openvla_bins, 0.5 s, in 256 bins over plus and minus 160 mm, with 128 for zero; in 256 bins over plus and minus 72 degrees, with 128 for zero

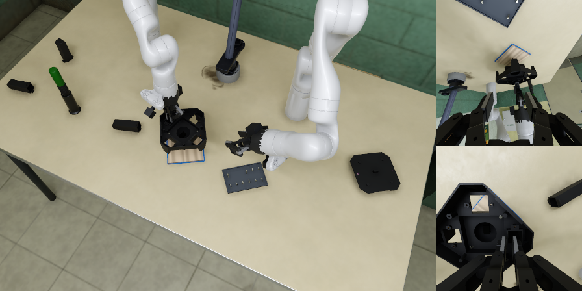R -167 -106 1321, -1 51 86, -76 -56 32, 10. L 60 -20 1178, -60 -7 80, -70 53 -48, 54. Camera 1987, 1 -52 -85

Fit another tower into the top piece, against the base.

60 108 126 127 153 161 119 128 128 128 128 128 128 162
